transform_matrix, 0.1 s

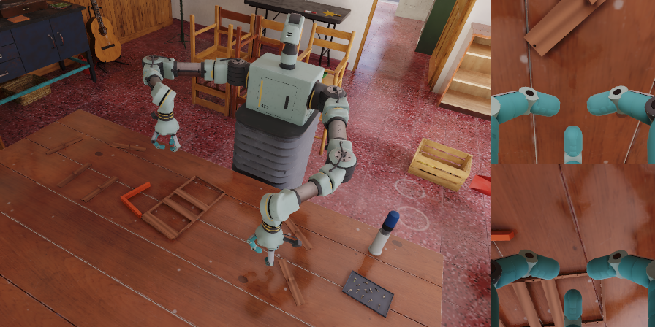R 415 -326 141, 0 0 -100, -69 72 0, 30, tips 0 -23 133, 20 11 133, -20 11 132. L 636 237 64, 0 0 -100, 82 57 0, 30, tips 0 23 133, 19 -11 132, -20 -11 132. Base. Camera 1276 409 997, -71 -31 -64, -46 89 8
right matrix: -0.719 -0.695 -0.001 0.415 -0.695 0.719 -0.001 -0.326 0.001 0.000 -1.000 0.141; gripper: 0.030; thumb: 0.000 -0.023 0.133; index: 0.020 0.011 0.133; middle: -0.020 0.011 0.132
left matrix: -0.567 0.824 0.001 0.636 0.824 0.567 -0.002 0.237 -0.002 0.000 -1.000 0.064; gripper: 0.030; thumb: 0.000 0.023 0.133; index: 0.019 -0.011 0.132; middle: -0.020 -0.011 0.132
base: 0.000 0.000 0.000

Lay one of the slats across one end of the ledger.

right matrix: -0.721 -0.693 -0.001 0.415 -0.693 0.721 0.005 -0.329 -0.003 0.004 -1.000 0.140; gripper: 0.029; index: 0.019 0.011 0.133; middle: -0.020 0.011 0.133
left matrix: -0.566 0.824 0.002 0.636 0.824 0.566 0.001 0.234 0.000 0.002 -1.000 0.065; index: 0.021 -0.011 0.133
base: 0.001 -0.042 -0.009
